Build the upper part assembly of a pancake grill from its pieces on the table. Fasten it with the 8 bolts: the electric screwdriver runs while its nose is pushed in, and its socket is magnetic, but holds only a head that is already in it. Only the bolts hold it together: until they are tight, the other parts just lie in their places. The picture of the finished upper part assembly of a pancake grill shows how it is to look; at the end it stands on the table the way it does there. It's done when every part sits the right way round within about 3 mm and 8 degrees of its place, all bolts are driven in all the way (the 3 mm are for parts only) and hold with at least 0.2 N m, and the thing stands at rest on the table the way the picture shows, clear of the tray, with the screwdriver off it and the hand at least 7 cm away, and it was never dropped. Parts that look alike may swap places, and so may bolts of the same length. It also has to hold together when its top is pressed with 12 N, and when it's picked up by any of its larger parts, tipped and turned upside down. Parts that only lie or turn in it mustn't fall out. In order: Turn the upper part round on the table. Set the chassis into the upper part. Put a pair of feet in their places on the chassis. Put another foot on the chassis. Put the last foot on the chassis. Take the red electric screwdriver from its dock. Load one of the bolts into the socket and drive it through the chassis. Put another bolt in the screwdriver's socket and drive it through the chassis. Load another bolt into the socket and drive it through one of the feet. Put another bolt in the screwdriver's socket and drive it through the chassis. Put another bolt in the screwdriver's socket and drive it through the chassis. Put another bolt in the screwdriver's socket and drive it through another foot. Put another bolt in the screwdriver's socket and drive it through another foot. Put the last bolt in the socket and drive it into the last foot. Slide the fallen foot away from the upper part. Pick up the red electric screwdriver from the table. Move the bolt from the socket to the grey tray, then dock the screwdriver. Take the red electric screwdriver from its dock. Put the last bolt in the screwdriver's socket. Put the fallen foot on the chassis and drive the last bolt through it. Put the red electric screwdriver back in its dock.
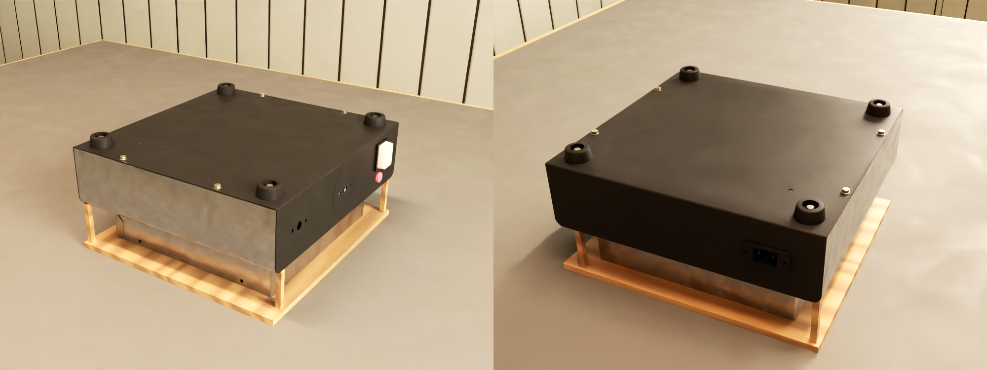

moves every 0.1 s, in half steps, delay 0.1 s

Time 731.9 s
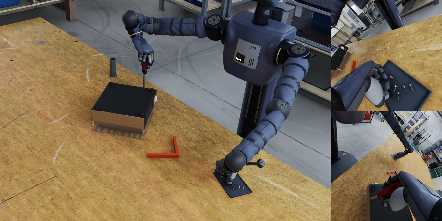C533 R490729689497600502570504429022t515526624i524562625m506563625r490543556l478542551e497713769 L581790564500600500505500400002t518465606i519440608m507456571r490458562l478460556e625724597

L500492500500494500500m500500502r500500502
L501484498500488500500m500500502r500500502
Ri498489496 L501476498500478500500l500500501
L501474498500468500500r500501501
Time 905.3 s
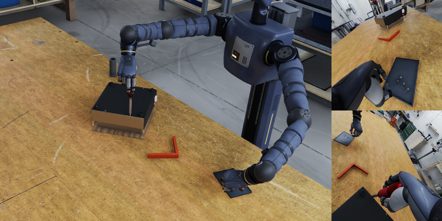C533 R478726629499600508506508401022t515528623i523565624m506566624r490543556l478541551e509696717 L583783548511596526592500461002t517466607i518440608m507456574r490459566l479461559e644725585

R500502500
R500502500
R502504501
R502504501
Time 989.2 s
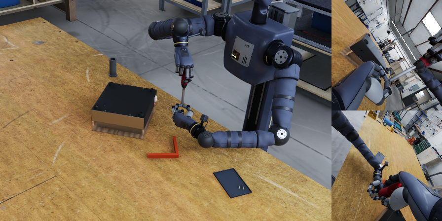C533 R535721649496600508528509404022t515530623i524567625m506567625r490542556l478542551e502704735 L534756650501483598600500499000t518461607i519449608m506455563r490457556l478458551e637761609

R502500501500538500500
R502500501500538500500
R500500500500536500500
R500502500500536500500
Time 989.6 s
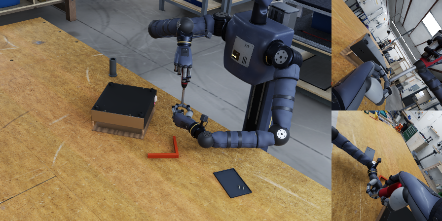C533 R535721649499600508500508400022t515530623i523567625m506567625r490542556l478542551e502702735 L534756650501483598600500499000t518461607i519449608m506455563r490457556l478458551e637761609

R500502500500538500500
R502502501500538500500e503482490
R502502501500536500500 Le501506496
R502502501500536500500
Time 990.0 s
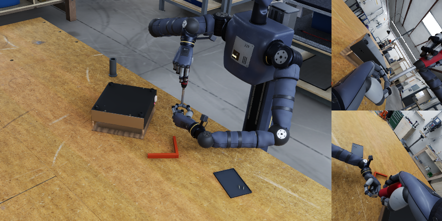C533 R535721648501600508472508404022t515530623i523567625m506567625r490543556l478542551e502699733 L534756650501483598600500499000t518460607i519449608m506455563r490457556l478458551e637761609

R502502501502538501500
R500500500500538500500
R502502501500538500500
R502502501500534500500e507484483
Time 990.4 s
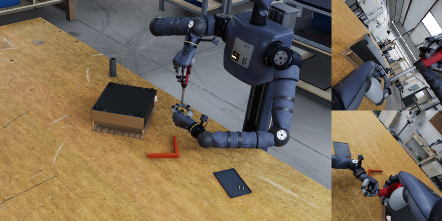C533 R535721648504600507447508416022t515530623i523567625m506567625r490543556l478542551e504697730 L534756650501483598600500499000t518460607i519449608m506455563r490457556l478458551e637762609

R500502500502528501500e505474489
R500502500502522501500e504472495
R501502502500514500500e502476499
R501502502500508500500
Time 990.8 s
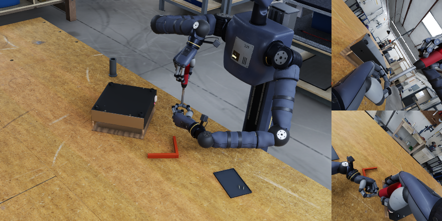C533 R535721648505600507430508429022t515530623i523567625m506567625r490543556l478542551e505692727 L534756650501482598600500499000t518460607i519449608m506455563r490457556l478458551e637762609

hold
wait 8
Rt501520493
R502500501
R502496501
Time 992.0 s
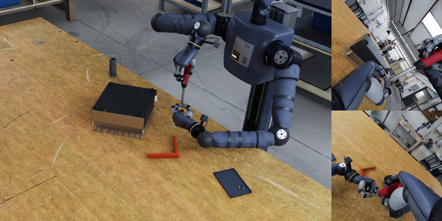C533 R535721648505600506427508432022t515530623i523567625m506567625r490543556l478542551e505690727 L534756650501483598600500499000t518460607i519449608m506455563r490457556l478458551e637761609

R502492501
R500488500
R496484499
R494482500
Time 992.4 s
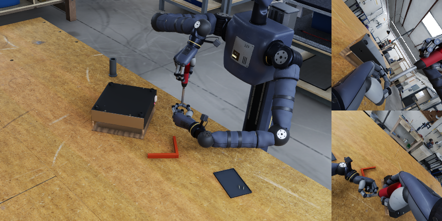C533 R535719648505600507427508432022t515530623i523567625m506567625r490543556l478542551e505690727 L534755650501482598600500499000t518461607i519449608m506455563r490457556l478458551e637761609

R494484500
R494488500
R494490500
R496494501
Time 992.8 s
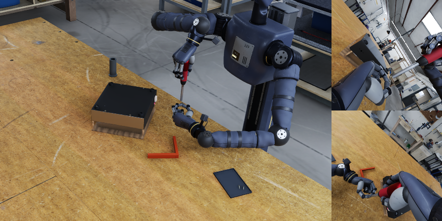C533 R534717648505600507428508432022t515530623i523567625m506567625r490543556l478542551e505689727 L534755650501483598600500499000t518461607i519449608m506455563r490457556l478458551e637761609

R498496501
hold
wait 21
R502500501
R504502501 Lt503480486
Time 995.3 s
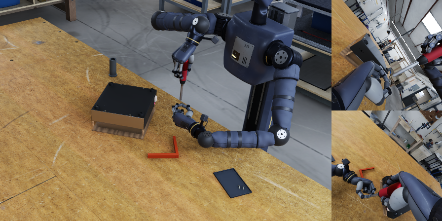C533 R533717648505600506428508432022t515530623i523567625m506567625r490543556l478542551e505689727 L534755650501483598600500499000t518461607i519449608m506455563r490457556l478458551e637761609

R508504502
R508508502
R508510502
R508512500
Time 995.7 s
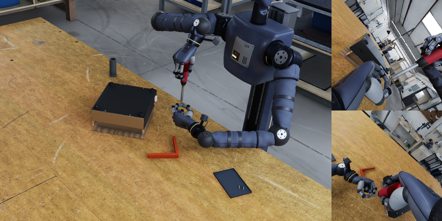C533 R534718649505600507427508432022t515530623i523567625m506567625r490543556l478542551e505689727 L534755650501483598600500499000t518460607i519449608m506455563r490457556l478458551e637761609

R506510500500496500500
R504508501500490500500
R499504502500484500500i500492498
R499502502500478500500
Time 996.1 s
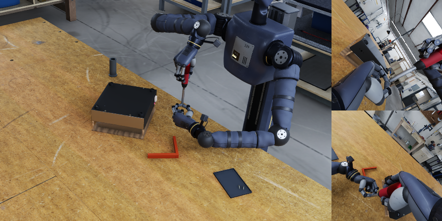C533 R535721649505600507431508428022t515530623i523567625m506567625r490543556l478542551e505691727 L534756650501483598600500499000t518460607i519449608m506455563r490457556l478458551e637761609

R499500502500470500500
R502500501500464500500
R502500501500462500500
R499500502500462500500
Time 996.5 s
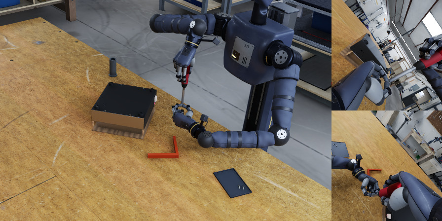C533 R535721649503600508449508414022t515530623i524567625m506567625r490543556l478542551e503693731 L534756650501483598600500499000t518460607i519449608m506455563r490457556l478458551e637761609

R499500502499464498500
R499498502499464498500e495508519
R501498502500462500500
R502498501500462500500
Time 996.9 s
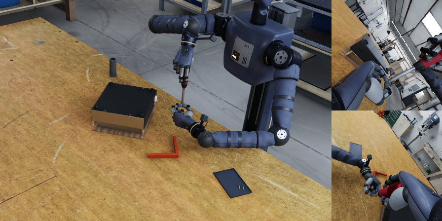C533 R535721649501600509475509404022t515530623i524567625m506568625r490543556l478542551e502696735 L534755650501483598600500499000t518461607i519449608m506455563r490457556l478458551e637762609

R500498500501462498500i498492498
R500498500499462498500 Lt504480486
R499500502498462499500
R499498502500464500500
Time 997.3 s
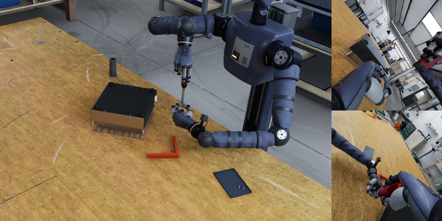C533 R535721649499600509503509400022t514530623i523567625m506568625r490543556l478542551e501699737 L534755650501483598600500499000t518461607i519449608m506455563r490457556l478458551e637762609

R499498502500464500500
R500500500500462500500
R500500500500464500500
R500498500500468500500
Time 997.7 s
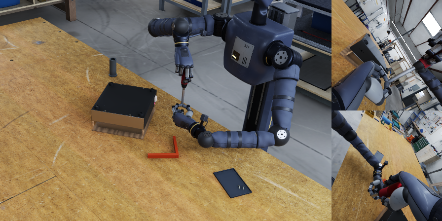C533 R535721649496600508530509405022t514530623i523567625m506568625r490543556l478542551e501701737 L534756650501483598600500499000t518461607i519449608m506455563r490457556l478458551e637762609

R500498500500476500500
R500498500500484500500t502520493
R500498500500490500500
hold
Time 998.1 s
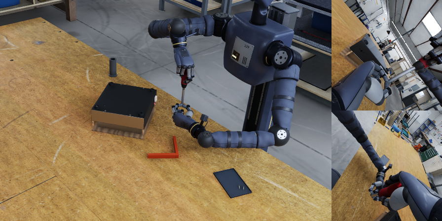C533 R534721649495600507545509411022t515530623i523567625m506568625r490543556l478542551e502703735 L534755650501483598600500499000t518460607i519449608m506455563r490457556l478458551e637762609

Li504518485
hold
Rt501520493
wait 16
Lt504480485
hold
hold
hold
Lt504481486i504517486
Lt502490494i502509494
Lt500501500i500501500
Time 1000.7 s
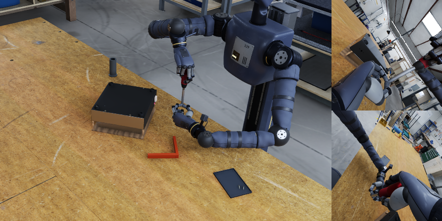C533 R534721649495600507546509412022t515530623i523567625m506568625r490543556l478542551e502703735 L534755650501483598600500499000t518461607i519450608m506455563r490457556l478458551e637762609

Lt500502500i500499500
Lt500503500i500497501
Lt500504500i499496500
Lt500506501i499490500m500501503r500501502l500501502
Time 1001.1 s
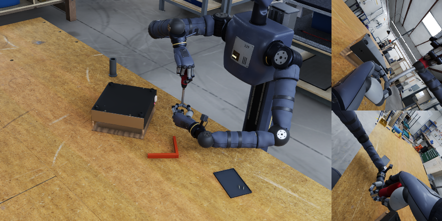C533 R534721649495600507546509412022t515530623i523567625m506568625r490543556l478542551e502703735 L534755650501483598600500499000t518462607i519449608m506455563r490457556l478458551e637762609

Lt500504500m500501507r500503503l501502503
Lt500501500i500495500m500501505r500502506l501502505
Lt500499499m500500506r500501504l500501503
Li500501499m500500505r500500503
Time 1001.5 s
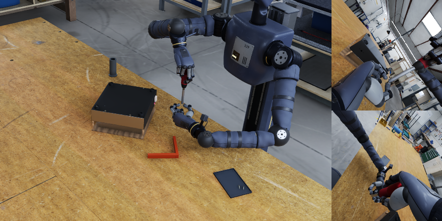C533 R534721649495600507546509412022t515530623i523567625m506568625r490543556l478542551e502703735 L534755650501483598600500499004t517467607i518439608m506457568r490460560l479460554e637762609

Lm500500505r500500502l500500502
R501496502 Lr500500502
R501490502 L501502498r500500502
R499482502 L502502494r500500502l500500502
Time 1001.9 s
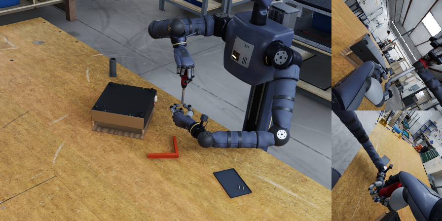C533 R534721649495600507546509412022t515530623i523567625m506568625r490543556l478542551e502703735 L534755650501483598600500499003t518466606i518440608m506457574r490460563l478461557e637762609

R493476504 L502502486r500500502
R481474509500502500500 L503504476
R462478519 L507506460494500500500l501500501
R445486528500504500500 L513508445487500501500
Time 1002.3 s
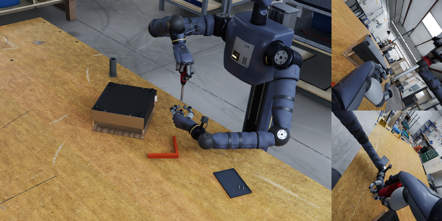C533 R533717650495600507546509411022t515530623i523567625m506568625r490543556l478542551e502701735 L534756647501483598600500499003t518466606i518440608m506457574r490460566l478461559e637761609

R429494539500504500500 L524510434481500501500
R416502543502504501500e491502554 L537514427475500499500
R411504546502506501500 L545514419467500499500e535460456
R410502548500506500500e494502550 L552514417463500500500
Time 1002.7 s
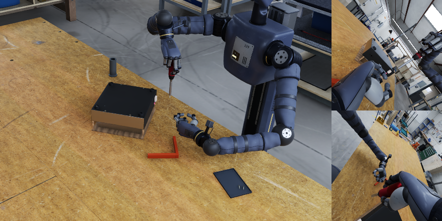C533 R518716658495600508543509410022t515530623i523567625m506568625r490543556l478542551e500701744 L539759633500496600600500500003t518466606i518440608m506457574r490460566l479461559e640756603

R408502549500506500500 L554518417463500500500
R406498547500506500500 L550512416462500502500
R409504545502504501500 L550516416463500500500
R411504544502504501500 L551518414463500500500
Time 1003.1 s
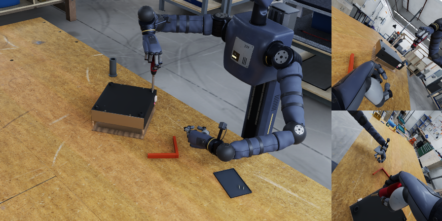C533 R498717668496600508539509408022t515530623i523567625m506568625r490543556l478542551e499702754 L550764615500523597600500500003t518466606i518440608m506457574r490460566l479461559e648747595

R412506542502506501500 L551520414461502500500e527458476
R411506544500506500500 L552520415461500500500
R411504544500506500500 L551518419463500500500
R413502546501506502500 L550518423463500500500
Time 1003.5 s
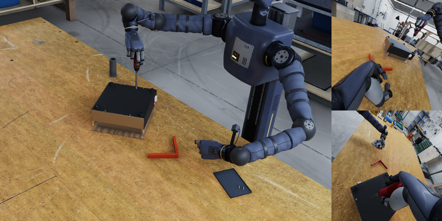C533 R478718677497600509536510407022t515530623i523567625m506568625r490543556l478542551e499702758 L561769596500550587600500501003t518466606i518440608m506457574r490460566l479461559e655739591

R413502546501504502500e501480498 L551516421461500500500
R413504545500504500500 L554518417461500500500
R425506538500504500500 L553518419463500500500
R440506531501504502500 L552520425463500500500
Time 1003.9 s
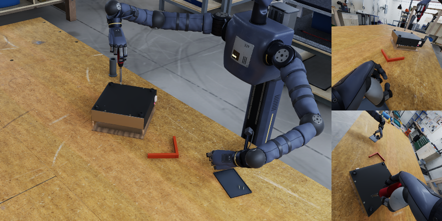C533 R459719687498600509532510406022t515530623i523567625m506568625r490543556l478542551e499699757 L572773578499572569600500501003t518466606i518440608m506457574r490460566l479461559e660732589

R459502522 L552520423461500500500
R478498513 L554522424461500500500
R492498506 L551520427465500501500
L543518435469500500500
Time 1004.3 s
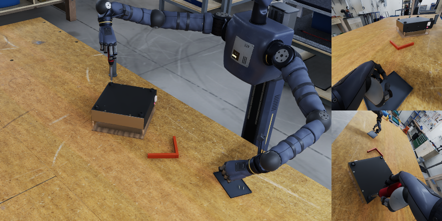C533 R449721692497599510531510405022t515530623i523567625m506568625r490543556l478542551e499696753 L583779561500589546600500501003t518466606i518440608m506457574r490460566l479461559e666728589

L533514449475500499500
L522510467484500500500
L513506483492500500500
hold
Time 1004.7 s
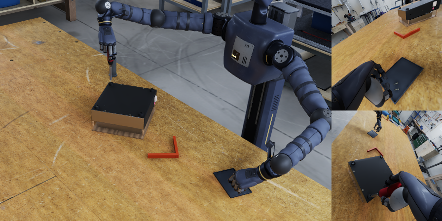C533 R449721692497599510531510405022t515530623i523567625m506568625r490543556l478542551e499696753 L591782549500596530600500501003t518466606i518440608m506457574r490460566l479461559e669726589

L501500498498500499500
hold
hold
hold
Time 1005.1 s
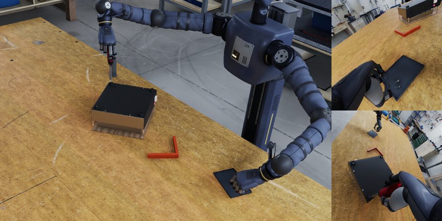C533 R449721692497599510531510405022t515530623i523567625m506568625r490543556l478542551e499696753 L591783548500596528600500501003t518466606i518440608m506457574r490460566l479461559e669726589

hold
hold
hold
Rm500492497
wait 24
R502500501
R501502502
R503504505
R503506505
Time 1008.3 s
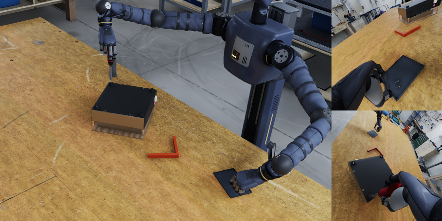C533 R449721692497599510531511405022t515530623i523567625m506568625r490543556l478542551e499696753 L591783548500596528600500501003t518466606i518440608m506457574r490460566l479461559e669726589

R503508505
R503508503
R501506502
R499504502
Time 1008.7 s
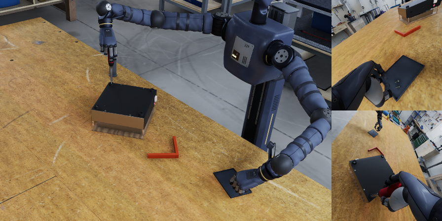C533 R450724693497599510531510405022t515530623i523567625m506568625r490543556l478542551e499698755 L591783548500596528600500501003t518466606i518440608m506457574r490460566l479461559e669726589

hold
R502502501
hold
Ri499492498
hold
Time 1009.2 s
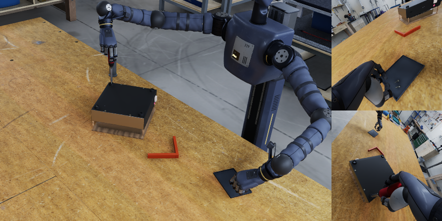C533 R450724693497599510530510405022t514530623i523567625m506568625r490542556l478542551e499699756 L591783548500596528600500501003t518466606i518440608m506457574r490460566l479461559e669726589

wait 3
R498500499
R498496499
R500492500
hold
hold
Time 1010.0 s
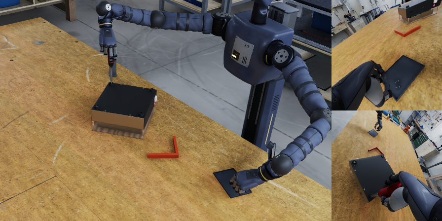C533 R450723693497599510531511405022t514530623i523567625m506568625r490542556l478542551e499698755 L591783548500596528600500501003t518466606i518440608m506457574r490460566l479461559e669726589

hold
R502498499
R502502501
hold
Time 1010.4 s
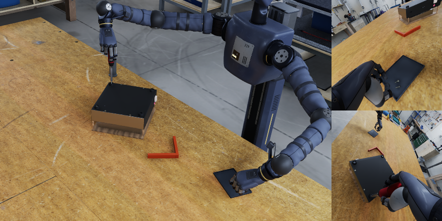C533 R450723693497599510531511405022t514530623i523567625m506568625r490542556l478542551e499698755 L591783548500596528600500501003t518466606i518440608m506457574r490460566l479461559e669726589

R502502501
R502502501
hold
hold
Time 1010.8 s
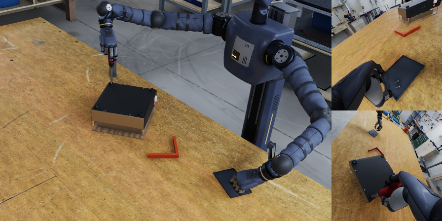C533 R450724693497599510530511405022t514530623i523567625m506568625r490542556l478542551e499699756 L591782548500596528600500501003t518466606i518440608m506457574r490460566l479461559e669726589

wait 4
R500498500
R500494500
Rt502520492
hold
hold
Rt502520493
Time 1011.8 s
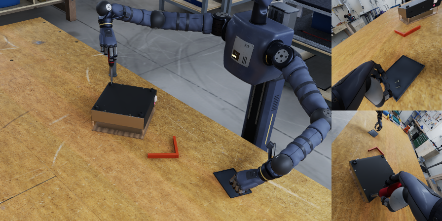C533 R450723693497599510531511405022t515530623i523567625m506568625r490542556l478542551e499698755 L591783548500596528600500501003t518466606i518440608m506457574r490460566l479461559e669726589

R501498498
R501502498
hold
R502502501
hold
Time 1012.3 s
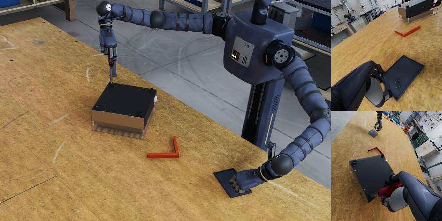C533 R450724693497599510531510405022t515530623i523567625m506568625r490542556l478542551e499699755 L591783548500596528600500501003t518466606i518440608m506457574r490460566l479461559e669726589

hold
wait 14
R498498499
R498494499
R500492500
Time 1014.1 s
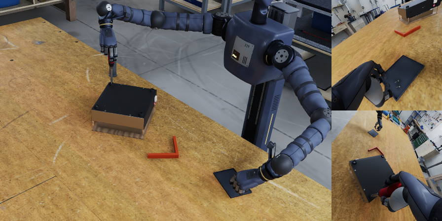C533 R450724693497599510530511405022t515530623i523567625m506568625r490542556l478542551e499699755 L591783548500596528600500501003t518466606i518440608m506457574r490460566l479461559e669726589

hold
R501496502
R499498502
R500502500
